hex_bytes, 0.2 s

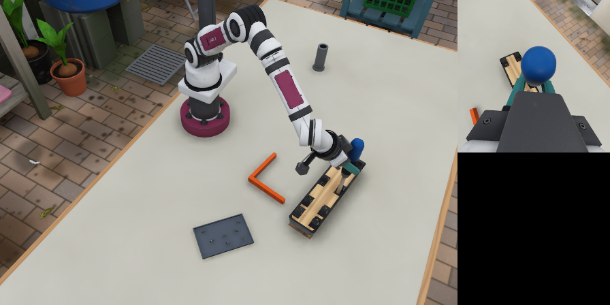R 327 831 633, 60 77 22, 34 1 -94, 29. Camera 1764, 0 78 63, 100 -1 0

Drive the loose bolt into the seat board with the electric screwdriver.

7F8800802800800800FFF
